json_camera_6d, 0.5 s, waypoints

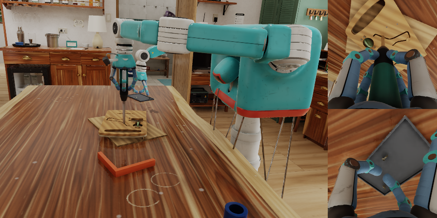R -148 -93 1504, -13 97 21, 80 -3 60, 8, tips 0 -10 111, 94 0 110, 0 11 111, -96 0 108. L -151 -82 983, -6 95 30, -99 -1 -16, 24, tips 0 19 122, 16 0 123, 0 -19 123, -22 0 123. Base. Camera 1166, 5 -95 -30
{"right": {"position": [-0.148, -0.093, 1.504], "rotation": [-0.590, -0.244, 0.769, 0.797, -0.027, 0.603], "gripper": 0.008, "thumb": [0.000, -0.010, 0.111], "index": [0.094, 0.000, 0.110], "middle": [0.000, 0.011, 0.111], "ring": [-0.096, 0.000, 0.108]}, "left": {"position": [-0.151, -0.082, 0.983], "rotation": [0.155, 0.303, -0.940, -0.986, -0.006, -0.164], "gripper": 0.024, "thumb": [0.000, 0.019, 0.122], "index": [0.016, 0.000, 0.123], "middle": [0.000, -0.019, 0.123], "ring": [-0.022, 0.000, 0.123]}, "base": [0.000, 0.000, 0.000]}

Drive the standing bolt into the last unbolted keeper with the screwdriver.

{"right": {"position": [-0.148, -0.093, 1.504], "rotation": [-0.590, -0.244, 0.769, 0.797, -0.027, 0.603], "gripper": 0.007, "thumb": [0.000, -0.010, 0.111], "index": [0.097, 0.000, 0.107], "middle": [0.000, 0.011, 0.111], "ring": [-0.096, 0.000, 0.109]}, "left": {"position": [-0.151, -0.077, 0.984], "rotation": [0.155, 0.302, -0.941, -0.986, -0.008, -0.165], "gripper": 0.010, "thumb": [-0.001, -0.009, 0.103], "index": [-0.020, 0.000, 0.092], "middle": [-0.003, 0.019, 0.094], "ring": [0.018, 0.000, 0.093]}, "base": [0.000, 0.000, 0.000]}
